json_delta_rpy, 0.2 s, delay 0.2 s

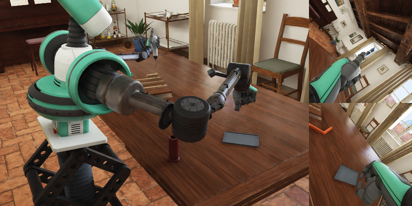R 570 -277 183, 1 0 -100, 87 49 1, 2, tips 18 35 106, 18 59 108, 7 44 75, -10 40 66, -21 39 60. L 756 584 295, 95 -17 24, -15 -98 -12, 0, tips 69 -94 79, 21 -34 76, 5 -28 64, -11 -27 61, -26 -30 66. Base. Camera -230 -1033 706, 44 79 -41, 86 -50 -4

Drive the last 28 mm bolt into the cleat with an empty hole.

{"left": {"position": {"x": 0.2, "y": 0.4, "z": -2.6}}}
